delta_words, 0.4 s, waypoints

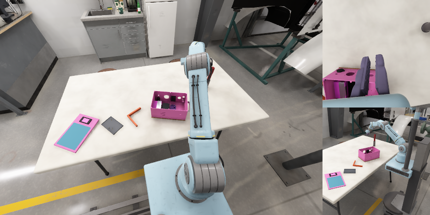R 215 527 842, -5 89 45, 99 0 11, 11. Base. Camera 1568, 0 78 63, 100 0 0

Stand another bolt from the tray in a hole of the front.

R right 0 tipaway 0 close 1 B502622500
